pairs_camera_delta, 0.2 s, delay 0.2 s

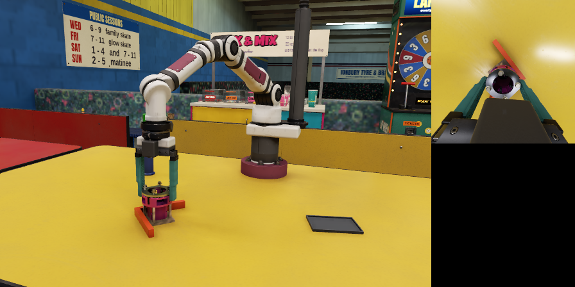R -141 119 768, -2 98 20, -96 -8 27, 72. Camera 340, 2 -98 -20

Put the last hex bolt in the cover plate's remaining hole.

position x=+0 y=+0 z=+0 rotation rx=+0.0 ry=-0.1 rz=+0.0 grip=+8
